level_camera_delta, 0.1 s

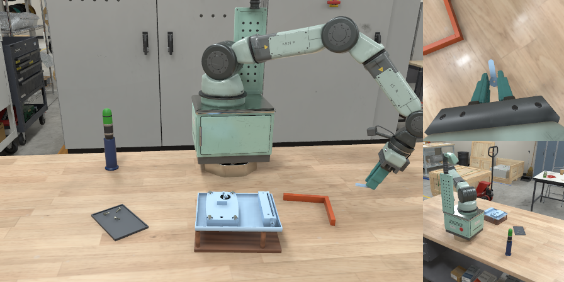R 491 520 1048, -41 90 13, 30 0 95, 21. Camera 573, 0 35 94, 100 -1 0

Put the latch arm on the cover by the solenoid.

R462473487501504503479
